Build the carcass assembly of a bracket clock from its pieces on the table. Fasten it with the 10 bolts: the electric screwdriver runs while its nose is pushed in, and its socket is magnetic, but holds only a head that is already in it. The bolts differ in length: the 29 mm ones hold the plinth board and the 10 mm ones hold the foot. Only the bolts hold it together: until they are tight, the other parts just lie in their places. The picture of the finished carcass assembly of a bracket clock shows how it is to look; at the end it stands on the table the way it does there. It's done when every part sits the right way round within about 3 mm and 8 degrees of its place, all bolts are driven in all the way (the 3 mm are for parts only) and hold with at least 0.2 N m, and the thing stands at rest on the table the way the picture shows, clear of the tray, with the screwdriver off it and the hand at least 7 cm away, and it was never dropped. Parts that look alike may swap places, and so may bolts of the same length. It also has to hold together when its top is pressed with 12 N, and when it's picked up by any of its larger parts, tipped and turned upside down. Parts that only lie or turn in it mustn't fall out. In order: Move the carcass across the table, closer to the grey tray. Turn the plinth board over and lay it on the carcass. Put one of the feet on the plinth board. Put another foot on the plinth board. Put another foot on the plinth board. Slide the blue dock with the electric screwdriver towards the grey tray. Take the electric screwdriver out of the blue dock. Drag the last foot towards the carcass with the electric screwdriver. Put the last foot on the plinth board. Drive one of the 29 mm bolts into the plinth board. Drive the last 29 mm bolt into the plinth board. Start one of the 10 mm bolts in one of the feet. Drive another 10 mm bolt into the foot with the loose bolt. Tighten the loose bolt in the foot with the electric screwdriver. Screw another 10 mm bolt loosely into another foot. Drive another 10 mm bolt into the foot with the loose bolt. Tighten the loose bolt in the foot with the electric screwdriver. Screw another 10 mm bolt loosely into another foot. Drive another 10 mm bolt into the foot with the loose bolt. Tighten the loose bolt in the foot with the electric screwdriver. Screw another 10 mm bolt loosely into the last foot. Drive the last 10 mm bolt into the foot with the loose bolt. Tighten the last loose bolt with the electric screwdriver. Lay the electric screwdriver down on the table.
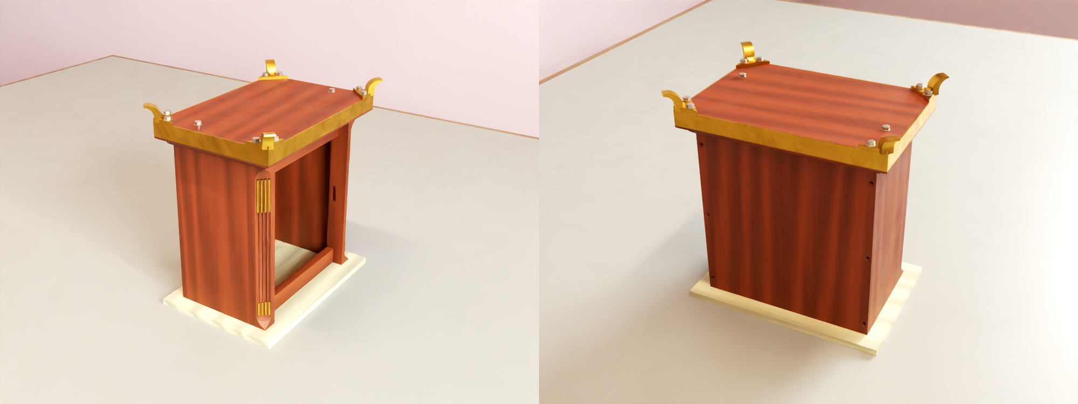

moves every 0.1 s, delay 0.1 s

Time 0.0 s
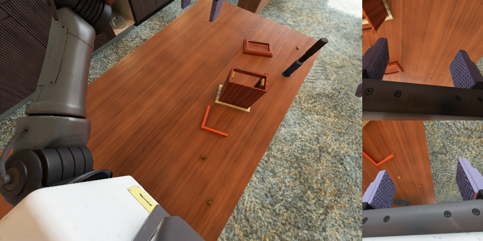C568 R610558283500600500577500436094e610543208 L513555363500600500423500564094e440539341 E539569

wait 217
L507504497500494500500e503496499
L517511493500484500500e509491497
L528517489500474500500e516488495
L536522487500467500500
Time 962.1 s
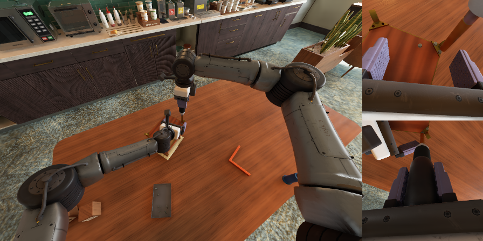C554 R501598347499600500529500596034e579555323 L491636347530546584594501466094e417588261 E473554

R480471500e480483500 L496472485495497495460
R478468500 L495474475489494489460
R479468500 L493476463482490483500
R482473499 L492481455477486479500
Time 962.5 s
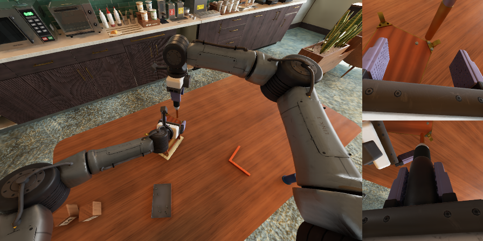C554 R494587347499600500529500596034e572549323 L490626340530550581595490471094e411580259 E473554

R486479500 L491489450474484478460
R491486500 L492497448473482478460
L492504448473479479460
R499498500 L492510448473478480460
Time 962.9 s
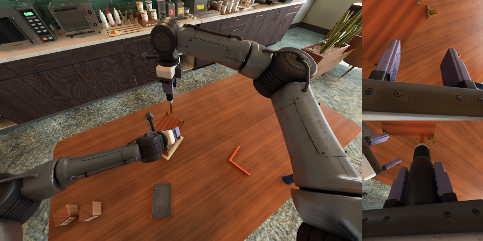C554 R488578347499600500529500596034e565545323 L486620320531567567590456503058e400576252 E473554

L492517448473477482460
L492522449474477485460
L492527452475476487460
L493532455476477489500
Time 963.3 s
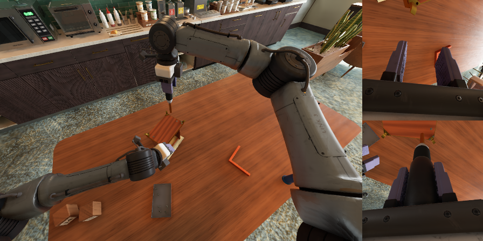C554 R487578347499600500529500596034e564545323 L483626298531581549567445549041e393583244 E473554

L492537457478477491500
L492539459479478493500
L493540461480479494500
L494541464482480496500e497527481
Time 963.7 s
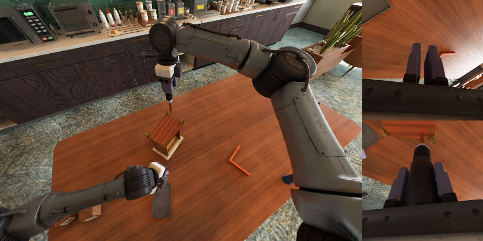C554 R487578347499600500529500596034e564545323 L480641279529590531538459583010e390595236 E473554

L494543466483481497500
L495543467484481498500
L495544468485482499500
L496543471486484499500
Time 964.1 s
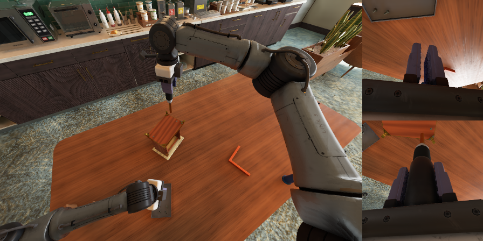C554 R487578347499600500529500596034e564545323 L477658265527595516509481598010e389608227 E473554

L495540476488486500500
L496535481491489500500
L498529490495494500500
L499520497
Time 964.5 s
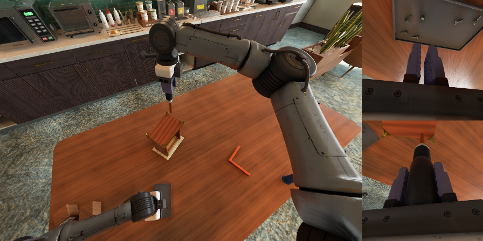C554 R487578347499600500529500596034e564545323 L475675254526597505489498599009e390618219 E473554

L500510500
hold
hold
hold
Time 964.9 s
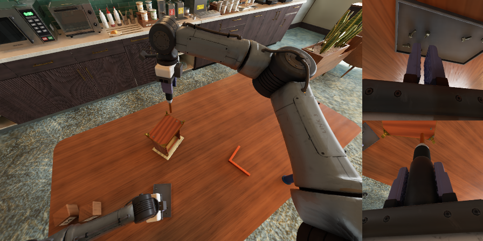C554 R487578347499600500529500596034e564545323 L475681253526597504487500599009e391620217 E473554

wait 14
L500503501
L500508502500502500500
L501510502
L501508502
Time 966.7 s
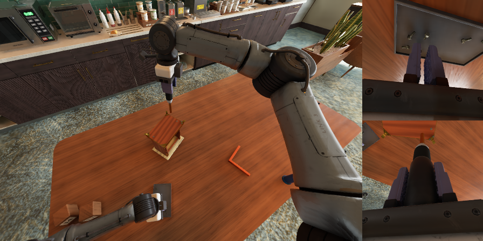C554 R487578347499600500529500596034e564545323 L475682253526597503488500599009e391621217 E473554

L500507501
L499506500
L499504500
hold
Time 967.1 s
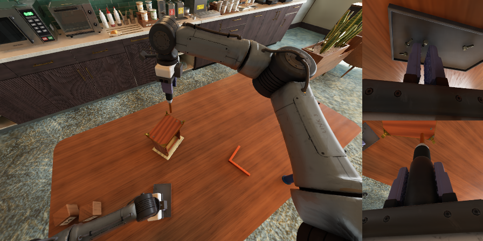C554 R487578347499600500529500596034e564545323 L475686253526597503489500599009e392622217 E473554

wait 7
L500500501500501500497
hold
L500500501500500500500
hold
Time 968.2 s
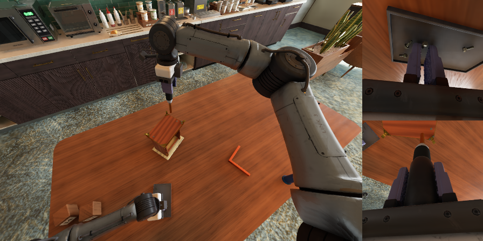C554 R487578347499600500529500596034e564545323 L475686253526597503490500599009e392622217 E473554

L500500500500500500497
hold
hold
L500500500500500500504
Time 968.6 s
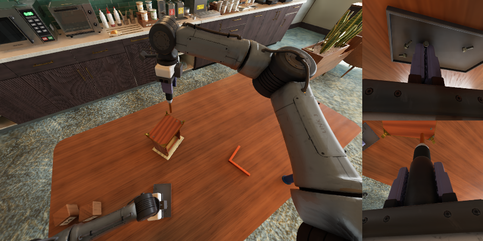C554 R487578347499600500529500596034e564545323 L475686254526597503490500599002e392622217 E473554

hold
hold
hold
hold
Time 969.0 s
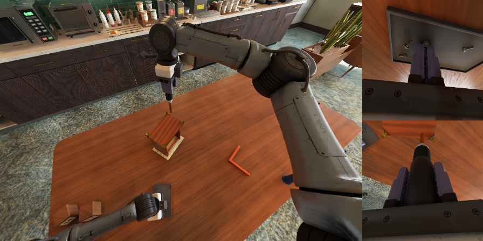C554 R487578347499600500529500596034e564545323 L475686253526597503490500599002e392622217 E473554

hold
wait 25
L500498500500500500509
L500488501
L500477503501502500500
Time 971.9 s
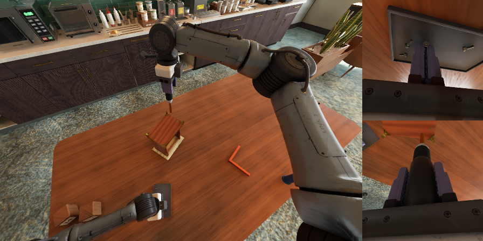C554 R487578347499600500529500596034e564545323 L475685253526597503490500599002e392622217 E473554

L500469510505507500500e493482511
L500465517509511499509
L500459524513516498500
L500456527515519499500
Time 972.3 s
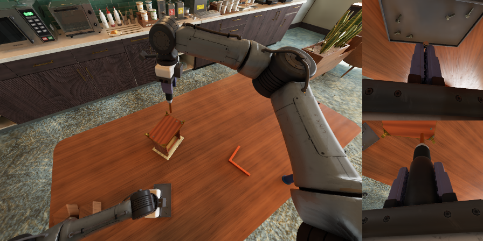C554 R487578347499600500529500596034e564545323 L475672258527596509501490600002e389615221 E473554

L500455530517520499500
L500457531518521500500
L499457532519522501500
L499457534521523502500
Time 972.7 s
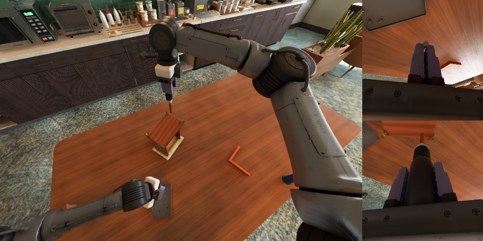C554 R487578347499600500529500596034e564545323 L475653271533592523530466589002e386603226 E473554

L500459537522523504500
L500461538524523505500
L500463540525524507500
L500465541527524509500
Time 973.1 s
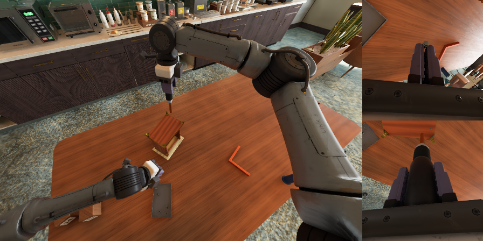C554 R487578347499600500529500596034e564545323 L475636286538583540559444558002e385591231 E473554

L499468542528524511500
L499472542529523512500e502477509
L498476543529521513500
L498481542529519515500
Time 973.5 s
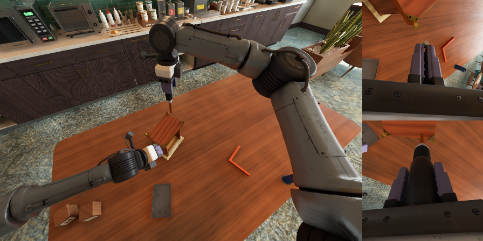C554 R487578347499600500529500596034e564545323 L475623304543570558581442509002e385580236 E473554

L499486542530518517500
L499491542530517518500
L498496543530515519500
L498501543529513519500
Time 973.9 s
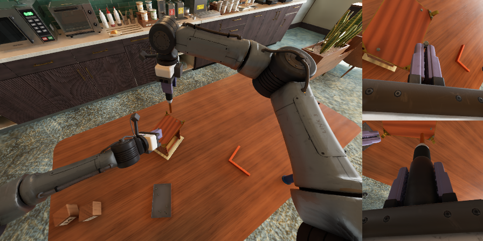C554 R487578347499600500529500596034e564545323 L474618322545552573589470466002e389577240 E473554

L498509544523509515500
L499515544515506510500
L502517540507503505500
L505513534
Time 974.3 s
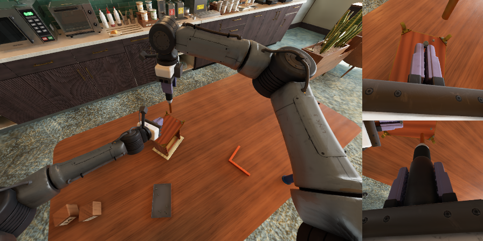C554 R487578347499600500529500596034e564545323 L474621341546538580587500450002e396582247 E473554

L508508527
L509504520
L506501510
L502500503
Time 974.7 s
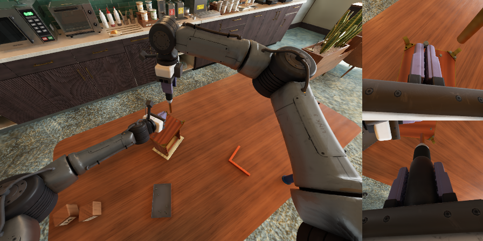C554 R487578347499600500529500596034e564545323 L477624351546538580587501450002e405583254 E473554

hold
hold
hold
hold
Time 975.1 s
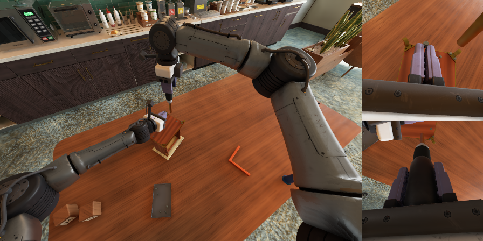C554 R487578347499600500529500596034e564545323 L477624352546538580587500450002e405583255 E473554

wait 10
R498499501
R491499506
R483498510
R481498511
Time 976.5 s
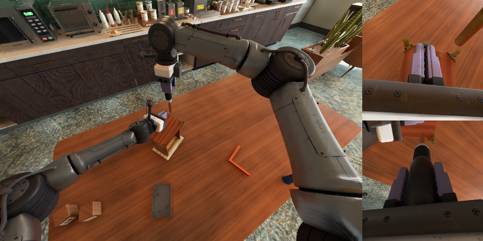C554 R486578348499600500529500596034e562545323 L477624352546538580587500450002e405583255 E473554

R483498510
R491499506
R497499502
hold
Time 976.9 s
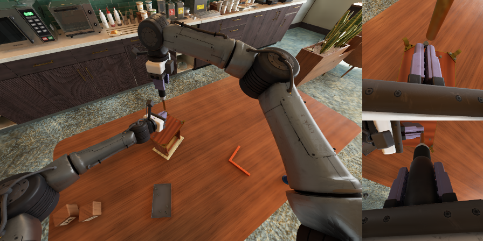C554 R479578352499600500529501596034e554545322 L477624352546538580587500450002e406583254 E473554

hold
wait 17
R500500501
R500504501e501499500
R500508500
